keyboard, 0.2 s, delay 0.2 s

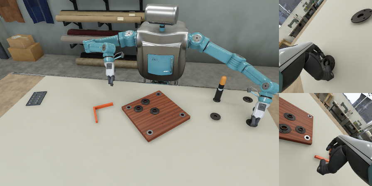R -193 647 904, 0 100 0, -1 0 -100, 23, tips 16 20 106, 17 73 108, 6 44 74. L 631 786 668, 1 100 2, 50 -2 86, 20, tips 17 -22 106, 17 -72 108, 6 -43 74. Base. Camera 1550, -2 63 78, 100 3 0

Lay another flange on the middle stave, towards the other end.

L> x6 thumb 1 -7 0 index 1 7 0
